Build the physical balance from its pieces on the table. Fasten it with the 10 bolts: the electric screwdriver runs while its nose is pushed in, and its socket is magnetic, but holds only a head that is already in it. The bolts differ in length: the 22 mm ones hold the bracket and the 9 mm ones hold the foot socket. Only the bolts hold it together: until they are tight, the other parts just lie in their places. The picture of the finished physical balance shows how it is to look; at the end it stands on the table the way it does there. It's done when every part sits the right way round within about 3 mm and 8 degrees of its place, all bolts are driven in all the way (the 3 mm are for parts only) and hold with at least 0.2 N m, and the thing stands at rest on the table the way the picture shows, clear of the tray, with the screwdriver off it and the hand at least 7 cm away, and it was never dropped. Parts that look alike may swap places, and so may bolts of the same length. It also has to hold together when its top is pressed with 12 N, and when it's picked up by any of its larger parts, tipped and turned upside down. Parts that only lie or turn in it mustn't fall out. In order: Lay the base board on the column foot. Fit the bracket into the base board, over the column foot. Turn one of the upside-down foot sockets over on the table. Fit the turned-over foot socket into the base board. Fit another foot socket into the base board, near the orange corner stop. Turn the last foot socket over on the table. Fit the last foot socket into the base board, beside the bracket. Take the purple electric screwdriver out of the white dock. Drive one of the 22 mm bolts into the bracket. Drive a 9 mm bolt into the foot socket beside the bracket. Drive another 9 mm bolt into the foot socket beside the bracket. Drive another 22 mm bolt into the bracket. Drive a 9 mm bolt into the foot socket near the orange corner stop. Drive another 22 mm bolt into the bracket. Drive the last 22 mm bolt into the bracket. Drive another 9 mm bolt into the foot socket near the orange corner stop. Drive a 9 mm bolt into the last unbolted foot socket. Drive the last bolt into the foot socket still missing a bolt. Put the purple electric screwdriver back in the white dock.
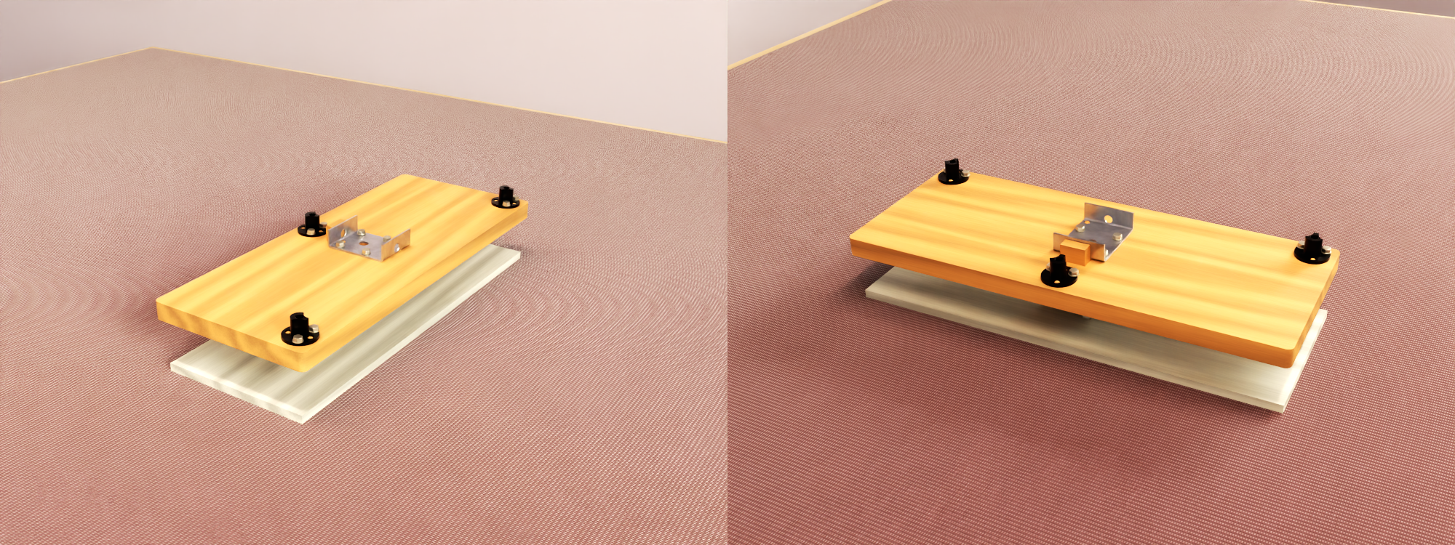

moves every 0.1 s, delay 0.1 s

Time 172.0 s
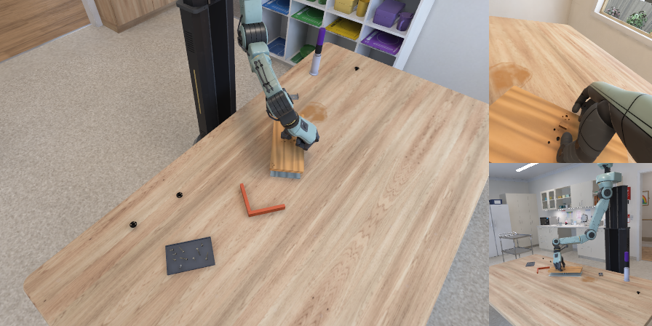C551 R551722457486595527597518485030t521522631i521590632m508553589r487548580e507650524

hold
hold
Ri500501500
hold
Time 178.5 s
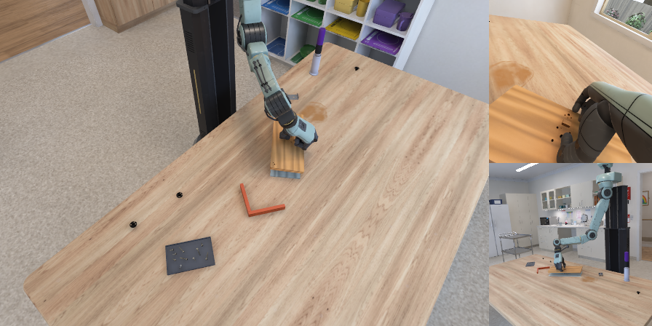C551 R550722457487596526597517485031t521521630i521591632m508553589r487548580e507651525

hold
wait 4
Ri499500500
hold
Ri499501500
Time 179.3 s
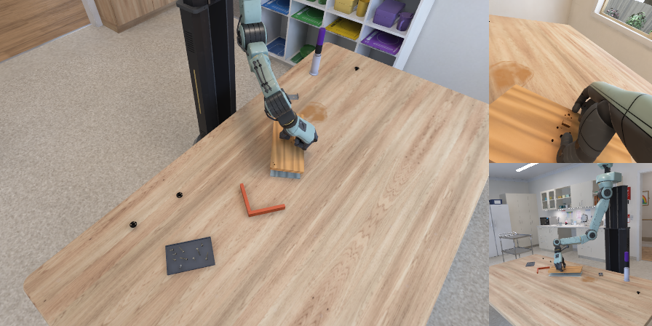C551 R550722457487596526597517485031t521521630i522590632m508553589r487548580e507651525

hold
hold
Ri499501501
hold
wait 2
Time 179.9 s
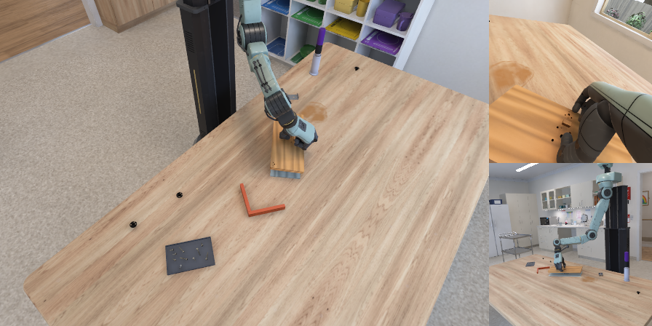C551 R550722457487596526597517485031t521521630i521591632m508553589r487548580e507651525

hold
hold
hold
hold
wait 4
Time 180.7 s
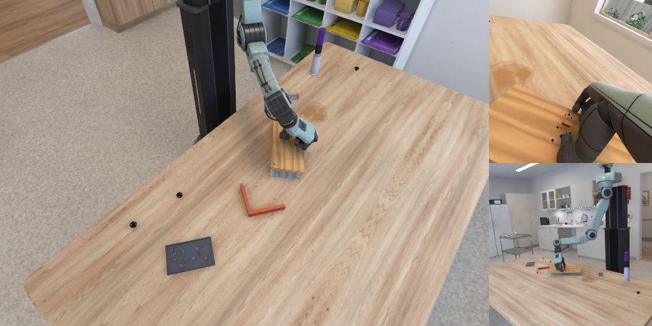C551 R550722457487596526597517485031t521521630i521591632m508553589r487548580e507651525

hold
hold
hold
hold
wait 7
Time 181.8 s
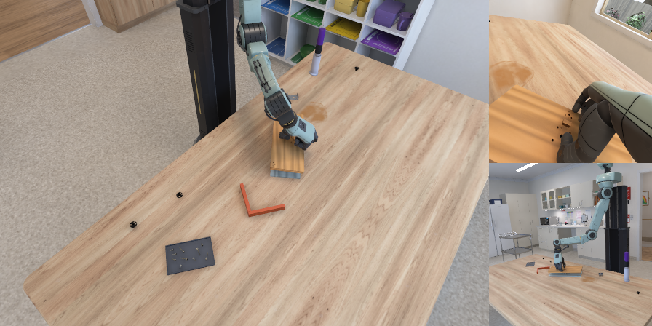C551 R550722457487596526597517485031t521521630i521591632m508553589r487548580e507651525

hold
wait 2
Ri499501501
hold
hold
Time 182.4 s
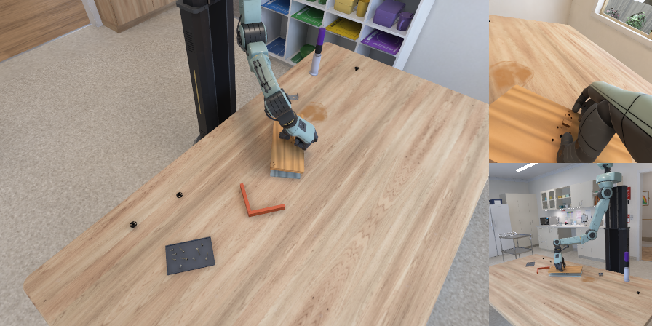C551 R550722457487596526597517485031t521521630i521591632m508553589r487548580e507651525

R500500500e501495498
R500499500
R500499500
hold
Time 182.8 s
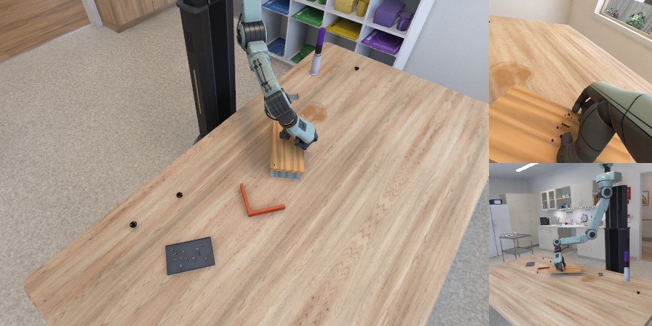C551 R550722457487596526597517485031t521521630i521591632m508553589r487548580e507650525

hold
hold
hold
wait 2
Ri500501500
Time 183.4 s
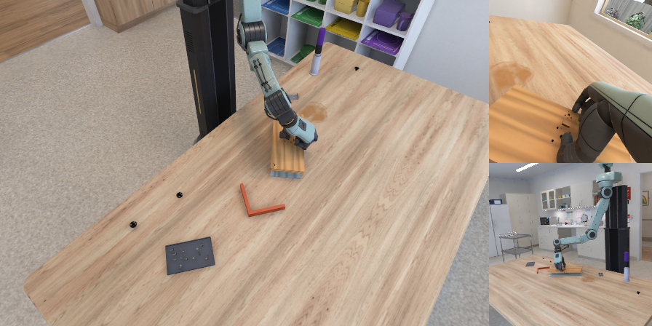C551 R550722457487596526597517485031t521521630i521591632m508553589r487548580e507650525

hold
hold
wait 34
R500498500
R500491499
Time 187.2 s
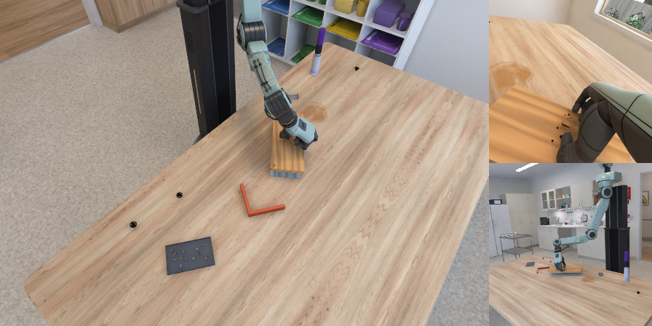C551 R550722457487596526597517485031t521521630i521591632m508553589r487548580e507650525

R500486499
R500484500i500499500
R500487501
R500493500
